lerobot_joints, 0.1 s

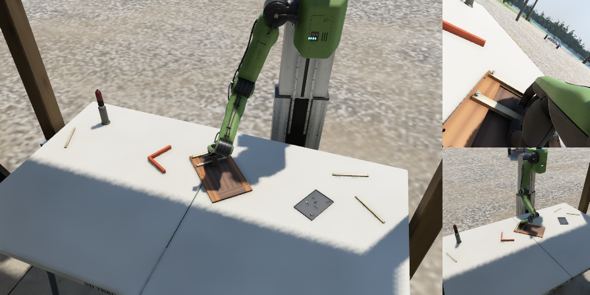R joints 3 20 56 -97 150, 244 -410 4, -6 -5 -100, -92 -37 8, 0, tips 18 35 107, 19 56 107, 6 45 64, -10 42 57. Torso joints 882. Base. Camera 1519 -227 1197, -76 -8 -65, -10 99 -1
{"j1.pos": 3.3, "j2.pos": 20.0, "j3.pos": 56.4, "j4.pos": -96.8, "j5.pos": 150.4, "grip.pos": 0, "thumb_x.pos": 18.2, "thumb_y.pos": 34.9, "thumb_z.pos": 106.6, "index_x.pos": 19.1, "index_y.pos": 55.7, "index_z.pos": 107.3, "middle_x.pos": 6.4, "middle_y.pos": 44.6, "middle_z.pos": 64.2, "ring_x.pos": -10.2, "ring_y.pos": 42.2, "ring_z.pos": 57.3, "t1.pos": 881.5, "forward.pos": 0.0, "left.pos": 0.0, "turn_left.pos": 0.0}

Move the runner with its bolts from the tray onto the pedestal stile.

{"j1.pos": 3.3, "j2.pos": 20.0, "j3.pos": 56.3, "j4.pos": -96.8, "j5.pos": 150.4, "grip.pos": 6, "thumb_x.pos": 17.8, "thumb_y.pos": 32.4, "thumb_z.pos": 106.6, "index_x.pos": 18.1, "index_y.pos": 61.1, "index_z.pos": 107.6, "middle_x.pos": 6.4, "middle_y.pos": 44.1, "middle_z.pos": 69.2, "ring_x.pos": -10.2, "ring_y.pos": 41.2, "ring_z.pos": 61.8, "t1.pos": 881.5, "forward.pos": 0.0, "left.pos": 0.0, "turn_left.pos": 0.0}
